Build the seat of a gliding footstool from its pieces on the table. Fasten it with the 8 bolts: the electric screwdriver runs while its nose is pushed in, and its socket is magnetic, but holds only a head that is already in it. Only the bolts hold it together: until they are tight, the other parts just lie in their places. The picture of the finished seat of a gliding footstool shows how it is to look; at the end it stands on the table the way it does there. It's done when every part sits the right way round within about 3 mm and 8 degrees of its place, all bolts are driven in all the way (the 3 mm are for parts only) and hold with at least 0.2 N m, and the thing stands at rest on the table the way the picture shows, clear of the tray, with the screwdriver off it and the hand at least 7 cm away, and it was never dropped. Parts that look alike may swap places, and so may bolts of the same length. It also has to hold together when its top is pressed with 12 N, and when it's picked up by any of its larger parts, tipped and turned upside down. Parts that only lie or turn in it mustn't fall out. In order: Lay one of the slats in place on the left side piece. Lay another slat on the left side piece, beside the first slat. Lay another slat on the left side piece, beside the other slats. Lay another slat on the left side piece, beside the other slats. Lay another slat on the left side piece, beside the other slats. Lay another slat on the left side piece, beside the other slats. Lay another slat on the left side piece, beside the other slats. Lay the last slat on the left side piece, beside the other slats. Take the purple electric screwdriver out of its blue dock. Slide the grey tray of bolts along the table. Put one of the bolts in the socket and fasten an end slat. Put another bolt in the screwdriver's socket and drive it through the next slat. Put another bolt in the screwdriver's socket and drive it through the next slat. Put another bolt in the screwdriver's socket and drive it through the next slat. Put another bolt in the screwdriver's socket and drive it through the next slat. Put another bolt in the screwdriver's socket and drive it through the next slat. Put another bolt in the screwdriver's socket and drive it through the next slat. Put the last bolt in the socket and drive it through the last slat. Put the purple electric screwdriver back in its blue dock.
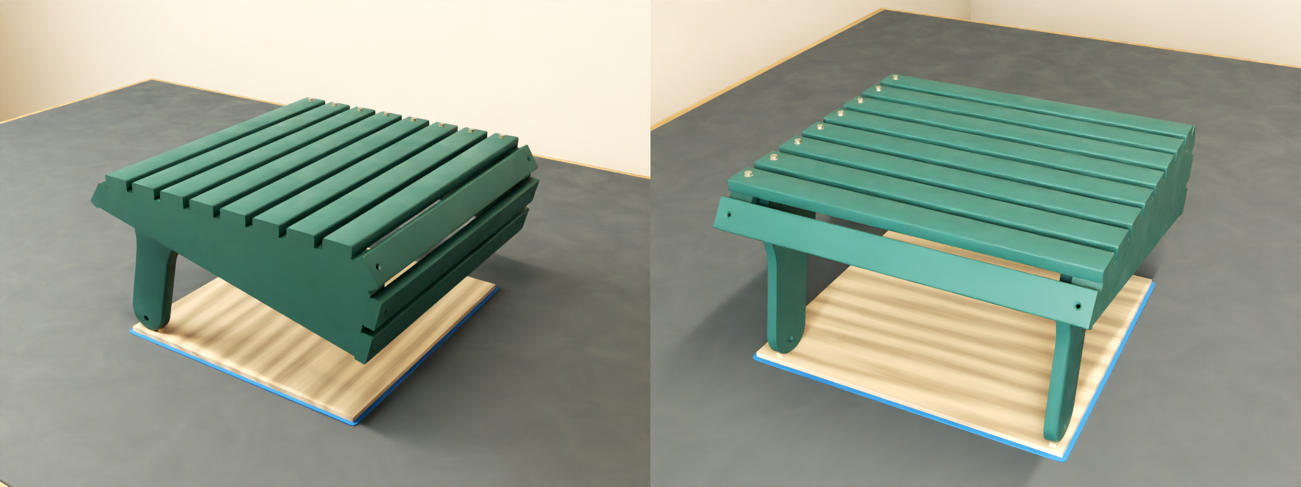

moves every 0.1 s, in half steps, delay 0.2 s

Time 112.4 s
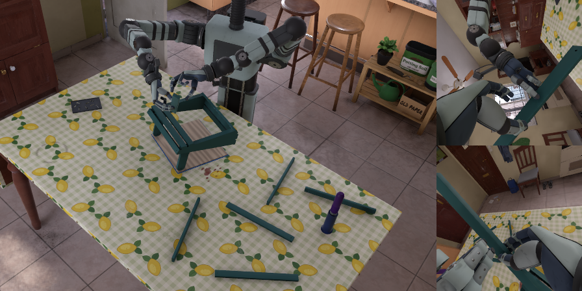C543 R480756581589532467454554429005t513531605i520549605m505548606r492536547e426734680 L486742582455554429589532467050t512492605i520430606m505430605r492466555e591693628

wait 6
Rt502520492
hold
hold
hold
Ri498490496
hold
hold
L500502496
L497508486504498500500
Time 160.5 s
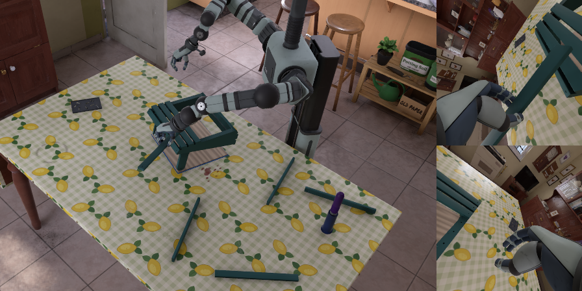C543 R480789695501600500401501484024t513521605i519558605m505558605r492533555e531723756 L473795571490599486587502451021t513479604i520446605m505446605r492464547e563720556

L526500548487536500500
L527500549487536500500
L525500550487536500500e492492511
L524502548487536500500
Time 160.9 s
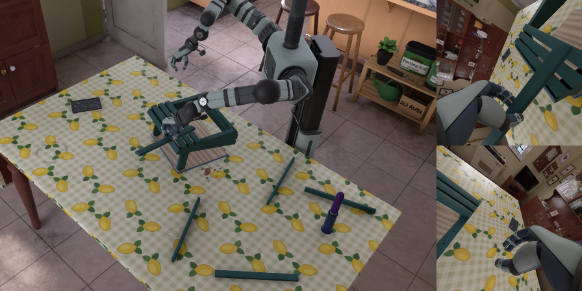C543 R480790695501600500401501484024t513521605i519558605m505558605r492533555e531723756 L477796580485597480571497430021t513479604i520446605m505446605r492464547e563717557

L524502548487534498500
L524500548487534498500
L524500548486536499500
L524500548486536499500t500484496
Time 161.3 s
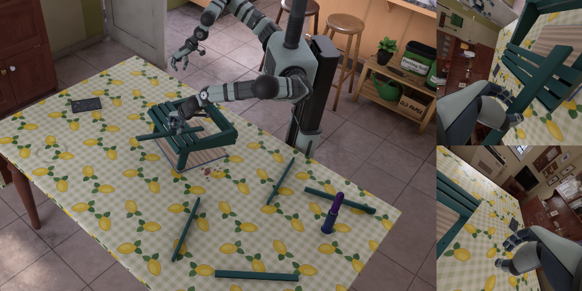C543 R480790695501600500401501484024t513521605i519558605m505558605r492533555e531723756 L482796590480595475551489415021t513479604i520446605m505446605r492464547e562714560

L523500547487536498500
L523502547489536497500
L523502547487536498500
L523502547486536496500t501483495
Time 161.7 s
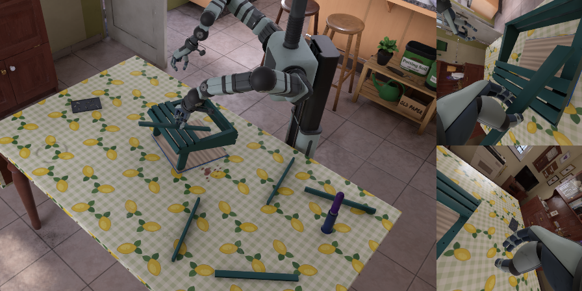C543 R480790695501600500401501484024t513521605i519558605m505558605r492533555e531723756 L486797600474592472527480406021t512479604i519446605m505446605r492464547e559710565

L523500547488536495500
L522500545488534495500
L519502544489534497500
L519504540488536495500
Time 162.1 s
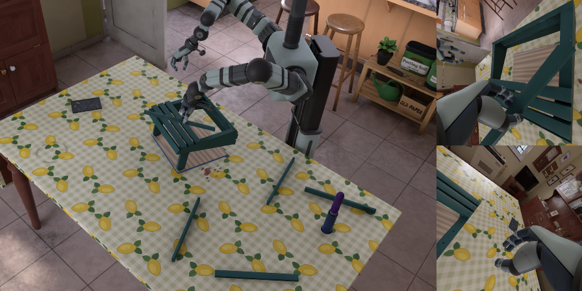C543 R480790695501600500401501484024t513521605i519558605m505558605r492533555e531723756 L490797610469591472501470404021t512479604i519446605m505446605r492464547e556707573

L518504538488536495500
L517504536490536494500
L518504533490536494500e481500537
L519504531490536494500
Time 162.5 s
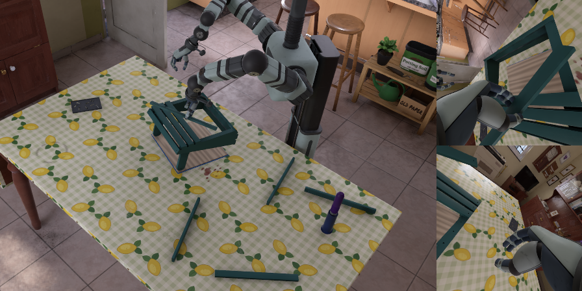C543 R480790695501600500401501484024t513521605i519558605m505558605r492533555e531723756 L493798618465589472476463410021t512479604i520446605m505446605r492464547e553704581

L515504528490536494500
L512504527492536493500t502484495
L512506526492536493500
L511508521492536493500
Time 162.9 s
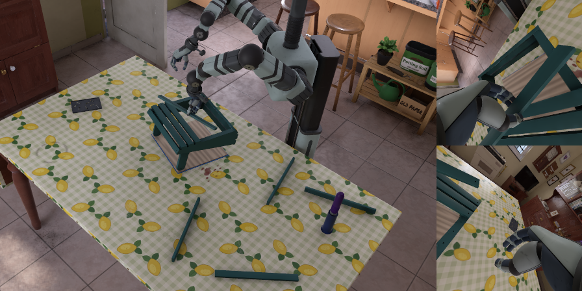C543 R480790695501600500401501484024t513521605i519558605m505558605r492533555e531723756 L496799625462589475452458423021t512479604i520446605m505446605r492464547e550703590

L509508518493536492500
L508508514494534494500
L507510512494530494500
L507514510495526496500
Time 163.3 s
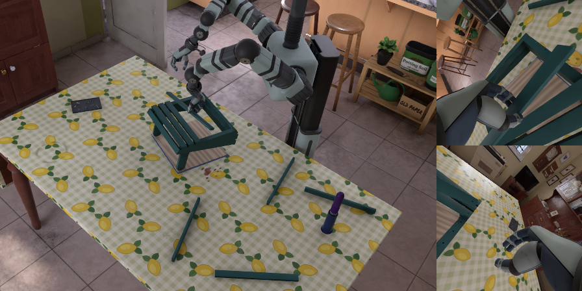C543 R480790695501600500401501484024t513521605i519558605m505558605r492533555e531723756 L498801630461590481432458440021t512479604i520446605m505446605r492464547e547703599

L506526506498518496500
L505534502499510498500
L504534498
L504526498
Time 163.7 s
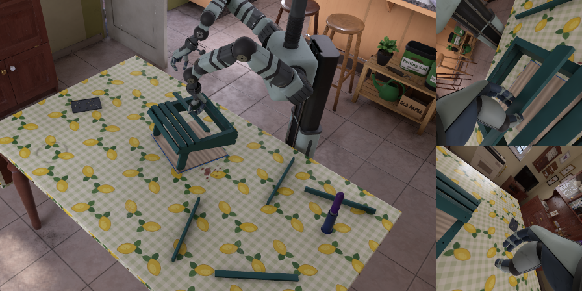C543 R480790695501600500401501484024t513521605i519558605m505558605r492533555e531723756 L499806632461591485421459454021t512479604i520446605m505446605r492464547e545705605

L504512498
hold
hold
hold
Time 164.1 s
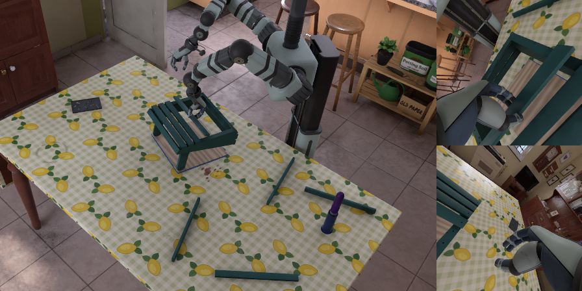C543 R480790695501600500401501484024t513521605i519558605m505558605r492533555e531723756 L499811632461591485421459454021t512479604i520446605m505446605r492464547e542708606

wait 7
Lt502484496
hold
hold
hold
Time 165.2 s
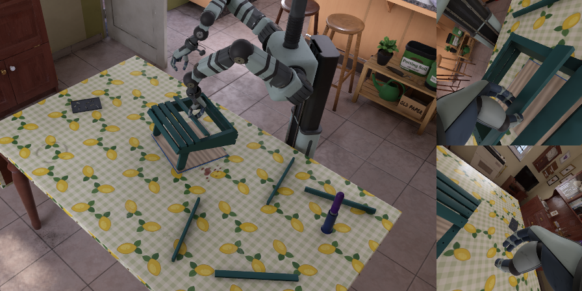C543 R480790695501600500401501484024t513521605i519558605m505558605r492533555e531723756 L499810632461591485421459454021t513479604i520446605m505446605r492464547e542708606

hold
hold
hold
Li500507498
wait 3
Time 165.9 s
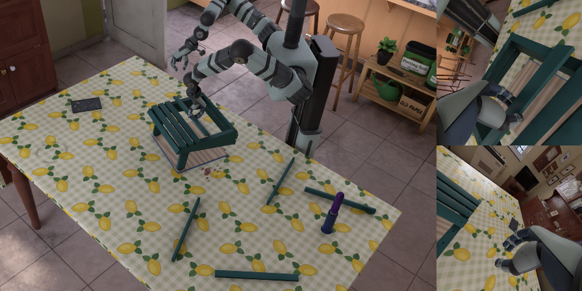C543 R480790695501600500401501484024t513521605i519558605m505558605r492533555e531723756 L499810632461591485421459454021t513479604i520446605m505446605r492464547e542708606

hold
L504500498
L503506496503500501500
L502514495504500503500
L502514495
L503512496
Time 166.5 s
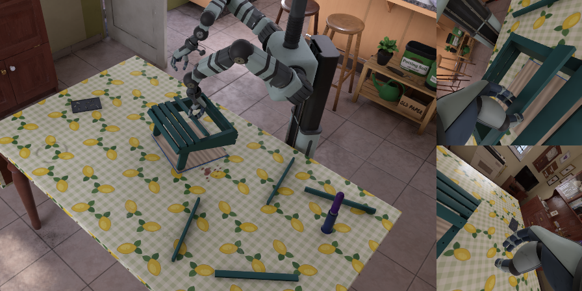C543 R480790695501600500401501484024t513521605i519558605m505558605r492533555e531723756 L499811632461591485421459454021t513479604i521446605m505446605r492464547e542709605

L502508499
L500506500
L499502498
L498500496m499508496
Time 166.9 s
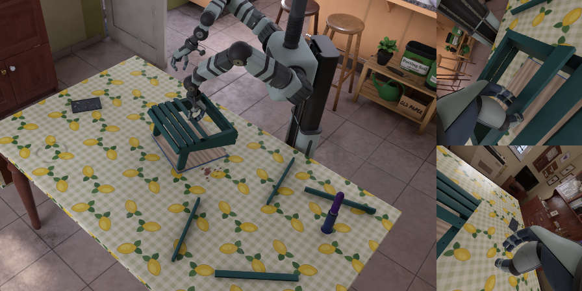C543 R480790695501600500401501484024t513521605i519558605m505558605r492533555e531723756 L499814631461591486422459454021t513479604i521446605m505446605r492464547e541710605

L497500495
L497500495
L497500495
L497500495
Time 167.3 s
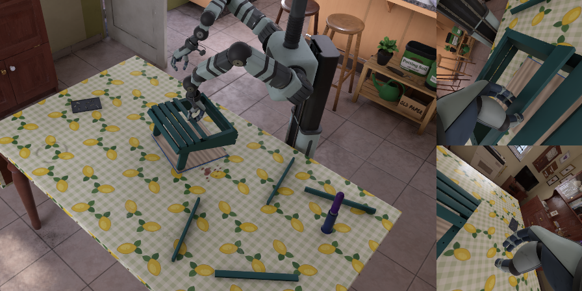C543 R480790695501600500401501484024t513521605i519558605m505558605r492533555e531723756 L498814631460591486422459454021t513480604i521446605m505446605r492464547e541711605

L498500496
hold
Lm500508497
hold
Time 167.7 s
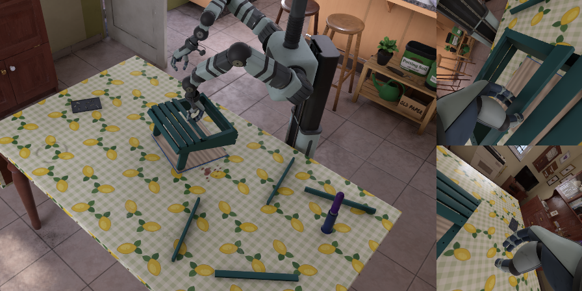C543 R480790695501600500401501484024t513521605i519558605m505558605r492533555e531723756 L497814630461591486421459454021t513479604i521446605m505446605r492464547e540711605

hold
Li498508498
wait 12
Lt501488497i499506498m500506498
Lt500496499i500502499m500502499
L500500496t500501500i500499500m500499500
hold
Lt500501500i500499500
Lt500501500m500499500
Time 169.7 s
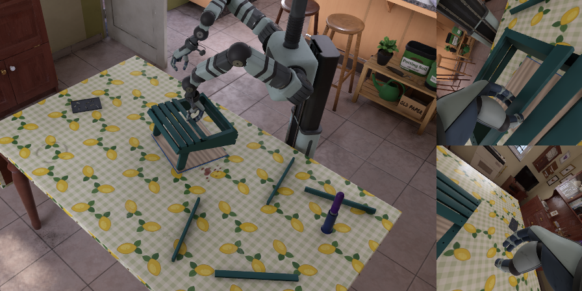C543 R480790695501600500401501484024t513521605i519558605m505558605r492533555e531723756 L497814630461591486421459454024t513481604i520444605m505444605r492464547e540711605

Lt500502500i500499500m500498500
Lt500503500i500497500m500496500
Lt500501500i500496500m500497500
Li500498500m500499500
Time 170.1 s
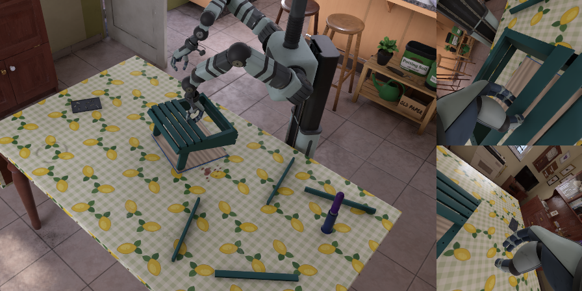C543 R480790695501600500401501484024t513521605i519558605m505558605r492533555e531723756 L497814630460591486422459454027t513482604i520443605m505443605r492464547e540711605

Li500498500m500499500r500501504
hold
L504498500r500501504
L505494502t500499500r500501504
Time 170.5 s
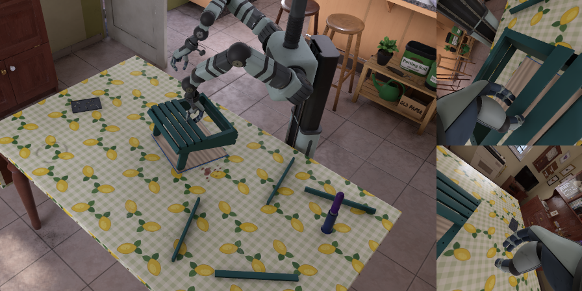C543 R480790695501600500401501484024t513521605i519558605m505558605r492533555e531723756 L497814630460591486422459454030t513483604i520440605m505440605r492465549e540711605

L507490501r500501504e500500491
L509486500r500501504
L512482501
L507474501
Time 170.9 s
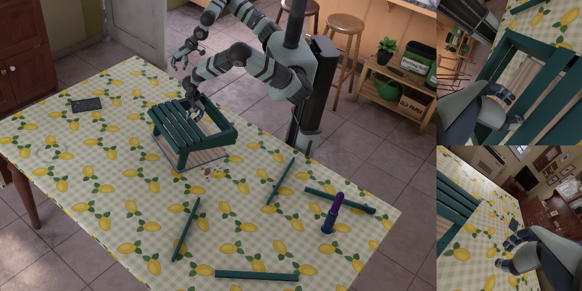C543 R480790695501600500401501484024t513521605i519558605m505558605r492533555e531723756 L498813630460591486422459454030t513482604i520439605m505440605r492466554e541711604

L504470500
L502470499
L502472499
L502482499
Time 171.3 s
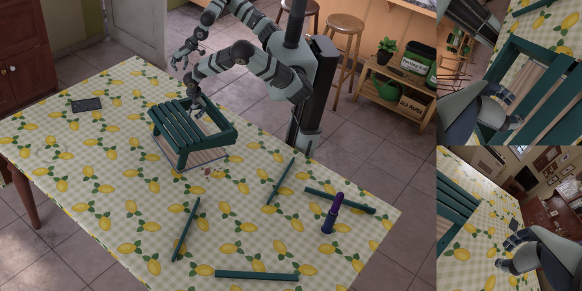C543 R480790695501600500401501484024t513521605i519558605m505558605r492533555e531723756 L498808630460591486422459454030t513482604i520439605m505440605r492466556e543707603

L502492499
hold
hold
hold
hold
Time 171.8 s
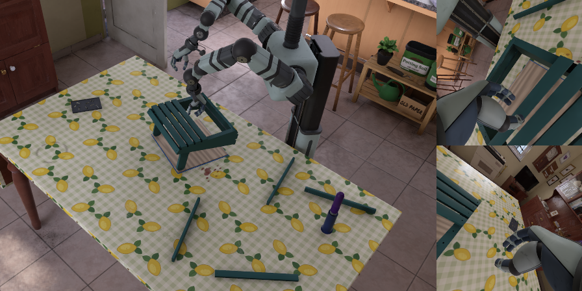C543 R480790695501600500401501484024t513521605i519558605m505558605r492533555e531723756 L498805631460591486422459454030t513482604i520439605m505440605r492466556e544705603

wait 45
L504490498
L504474498
L504460495503496501500
L501452490503488501500
L501458481504480500500
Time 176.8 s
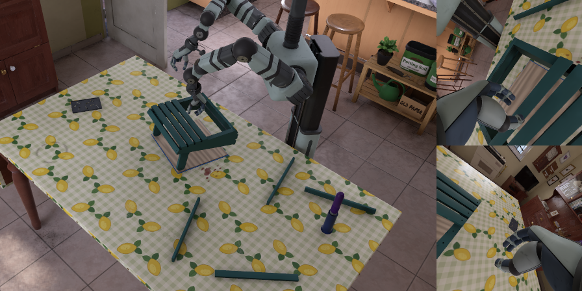C543 R480790695501600500401501484024t513521605i519558605m505558605r492533555e531723756 L498803631460591486422459454030t513482604i520439605m505440605r492466556e545704603

L502472474506472499500
L503484467509466500500
L503492460509462500500
L504496452509462500500
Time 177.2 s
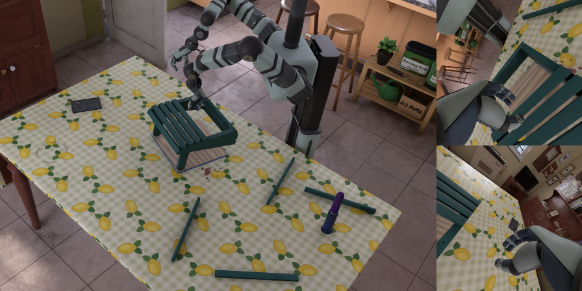C543 R480790695501600500401501484024t513521605i519558605m505558605r492533555e531723756 L498795627462591484428460442030t513482604i520439605m505440605r492466556e549701597

L504502448509462500500
L506506444509464500500
L505508438509464500500
L505512434509462500500e520524437
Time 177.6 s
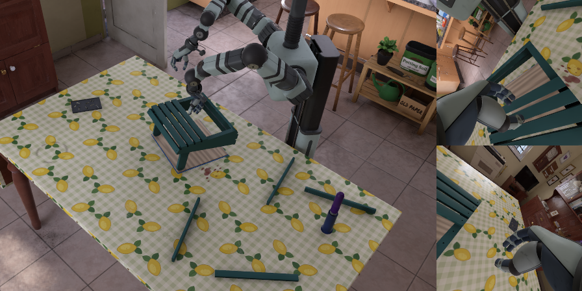C543 R480790695501600500401501484024t513521605i519558605m505558605r492533555e531723756 L499794618468593480447465423030t513482604i520439605m505440605r492466556e553701586

L503516430509462500500
L503518426509464500500
L504518423509464500500
L504522423509462500500
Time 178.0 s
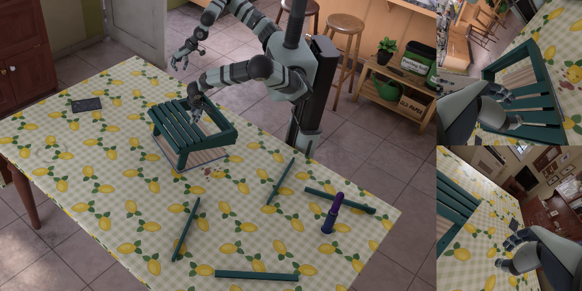C543 R480790695501600500401501484024t513521605i519558605m505558605r492533555e531724756 L499797604474594478470471409030t513482604i520439605m505440605r492466556e558705573

L504524418509462500500
L502526415509464500500
L502528415509464500500
L505528416507462501500
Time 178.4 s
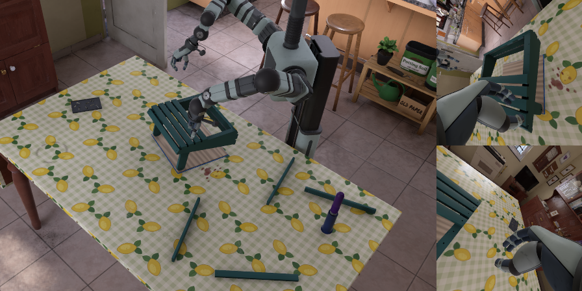C543 R480789695501600500401501484024t513521605i519558605m505558605r492533555e531723756 L500802588480596479495477403030t513482604i520439605m505440605r492466556e563710562

L506528418507462501500
L506530418509462500500e522544461
L503534417509462500500
L503534417509464500500
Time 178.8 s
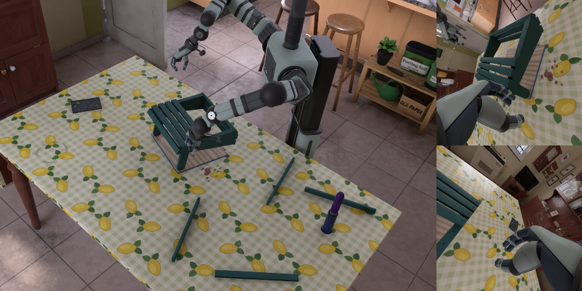C543 R480790695501600500401501484024t513521605i519558605m505558605r492533555e531723756 L500808570486597480522483404030t513482604i520439605m505440605r492466556e569717553

L502532419509464500500
L502530424507462501500
L504532427507462501500
L505532434509464500500
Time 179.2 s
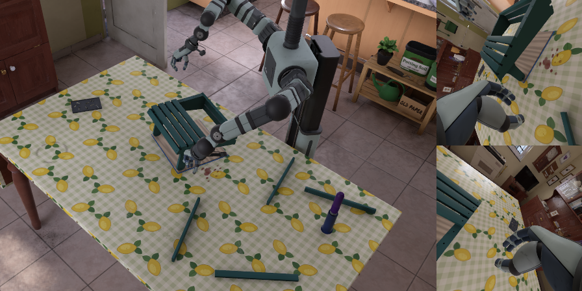C543 R480790694501600500401501484024t513521605i519558605m505558605r492533555e531723756 L500815553491598484547490412030t513482604i520439605m505440605r492466556e573726546

L504534436509464500500
L504536439507462501500
L502536444507462501500
L502534449509462500500
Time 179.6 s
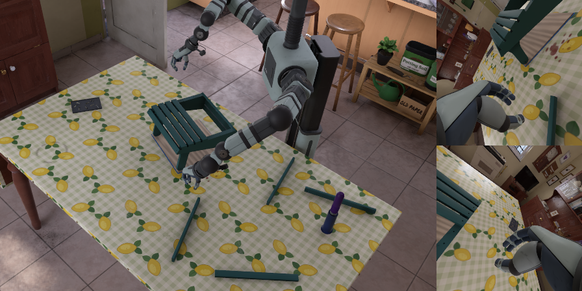C543 R480789694501600500401501484024t513521605i519558605m505558605r492533555e531723756 L501822538496599489568495427030t513482604i520439605m505440605r492466556e575735543

L502532453509464500500
L503530460507464501500
L503528467507466501500
L504532473506468499500
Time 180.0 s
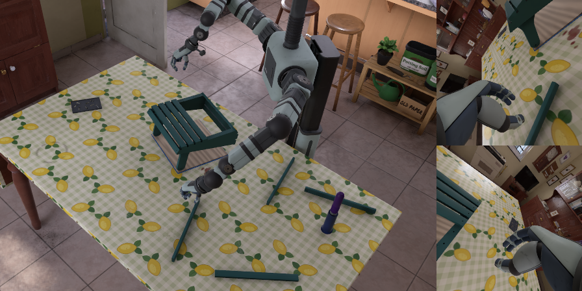C543 R480789694501600500401501484024t513521605i519558605m505558605r492533555e531723756 L501830527499600494586498448030t513482604i520439605m505440605r492466556e576743541

L503540480504474500500
L501544488503482501500
L501544497
L501534502
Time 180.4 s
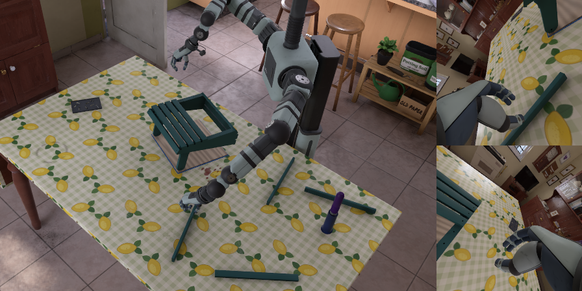C543 R480789694501600500401501484024t513521605i519558605m505558605r492533555e531723756 L501838520500600499595500469030t513482604i520439605m505440605r492466556e575749541

L502516504
hold
hold
L501496502500500500500
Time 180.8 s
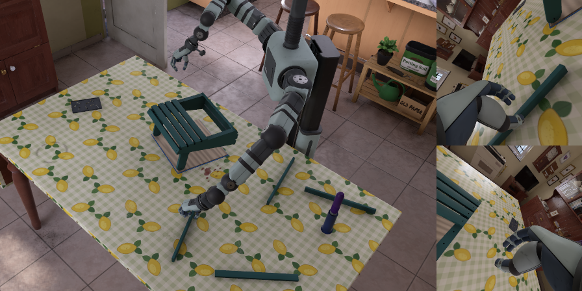C543 R480790694501600500401501484024t513521605i519558605m505558605r492533555e531723756 L501845520500600500596500472030t513482604i520439605m505440605r492466556e573755542

L501498502
hold
hold
hold
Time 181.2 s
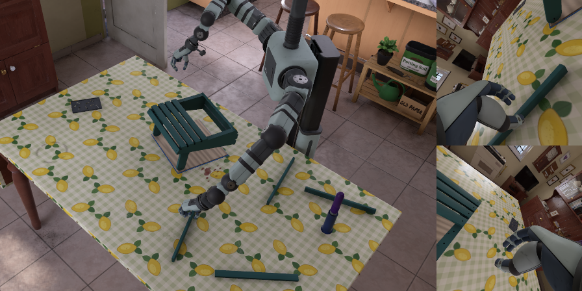C543 R480789694501600500401501484024t513521605i519558605m505558605r492533555e531723756 L501845520500600500596500472030t513482604i520439605m505440605r492466556e573755542

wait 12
L501502502
L501512502
L500522504
L498526505
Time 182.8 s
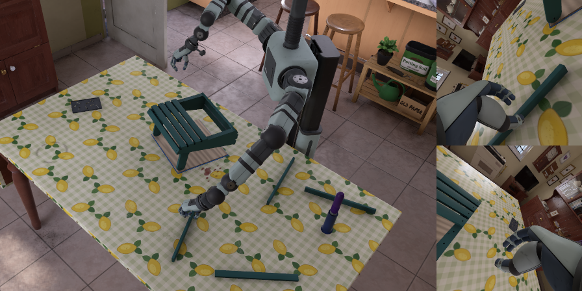C543 R480789694501600500401501484024t513521605i519558605m505558605r492533555e531723756 L501846520500600500596500472030t513482604i520439605m505440605r492466556e573755542

L500526504
L501522502
L504516503i500501500
L504510503t500494499i500503499m500502499r500500499
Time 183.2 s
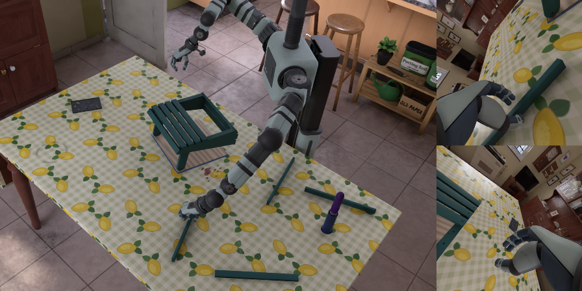C543 R480790694501600500401501484024t513521605i519558605m505558605r492533555e531723756 L501851520500600500596500472030t513482604i520439605m505440605r492466556e571760544

L503504501500500500500t501487497i499507498m500506498r500500498
Lt502480494i499510498m500509497r500500497
L501498502t501483495m500508498
Lt499510503i501496502m500496502r500500502
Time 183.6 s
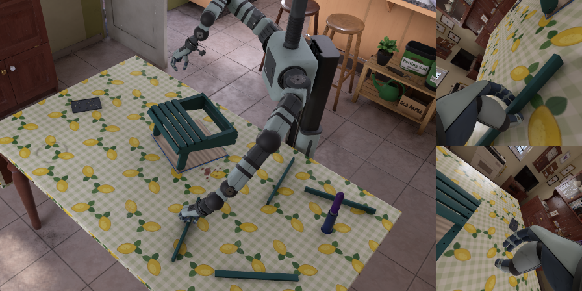C543 R480789694501600500401501484024t513521605i519558605m505558605r492533555e531723756 L501854520500600500596500472022t513477603i520443604m505442604r492466555e570763545

Lt499509503i500497501m500497502
Lt500500501i500501500m500501501r500499500
Lt500501501i500501500m500500501r500500501
Lt500498501i500503501m500503501
